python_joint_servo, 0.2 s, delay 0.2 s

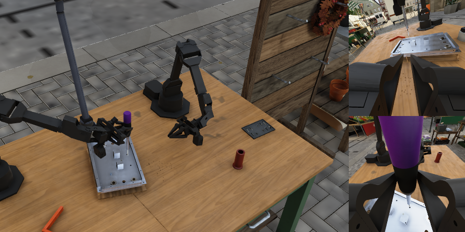R joints 45 11 93 76 48 87, 333 8 1029, -7 94 -34, 100 8 1, 31. L joints 10 14 122 85 79 26, 371 212 906, -11 -97 -20, -94 16 -30, 12. Camera 1455 -764 2194, -58 52 -63, 63 77 7
right.servo_j([0.783, 0.192, 1.628, 1.331, 0.832, 1.527])
right.gripper.move(0.031)
left.servo_j([0.177, 0.248, 2.135, 1.481, 1.378, 0.459])
left.gripper.move(0.012)

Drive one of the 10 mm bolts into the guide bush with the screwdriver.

right.servo_j([0.732, 0.101, 1.822, 1.417, 0.837, 1.392])
right.gripper.move(0.021)
left.servo_j([0.044, 0.156, 2.200, 1.367, 1.302, 0.261])
